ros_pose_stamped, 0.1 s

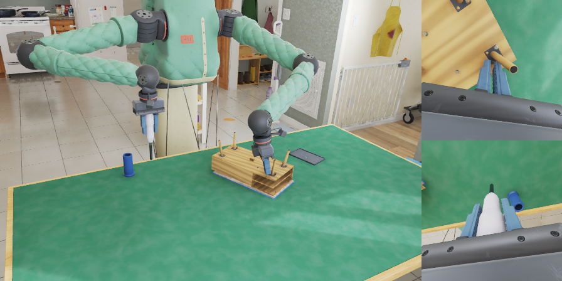R 608 -403 232, 0 0 -100, -1 -100 0, 35. L 870 -19 97, 11 20 -97, 94 -35 3, 6. Base. Camera 1829 -773 766, -81 42 -42, 45 89 2
right_pose: {position: {x: 0.6083, y: -0.4026, z: 0.2315}, orientation: {x: 1.000, y: -0.003, z: -0.002, w: 0.001}}
right_gripper: {position: 0.0346}
left_pose: {position: {x: 0.8701, y: -0.0193, z: 0.0968}, orientation: {x: -0.816, y: -0.567, z: -0.100, w: 0.051}}
left_gripper: {position: 0.0060}
base: {forward: 0.0000, left: 0.0000, turn_left: 0.000}

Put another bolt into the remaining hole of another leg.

right_pose: {position: {x: 0.6082, y: -0.4027, z: 0.2324}, orientation: {x: 1.000, y: -0.003, z: -0.002, w: 0.001}}
right_gripper: {position: 0.0002}
left_pose: {position: {x: 0.8700, y: -0.0186, z: 0.0941}, orientation: {x: -0.816, y: -0.567, z: -0.100, w: 0.051}}
left_gripper: {position: 0.0005}
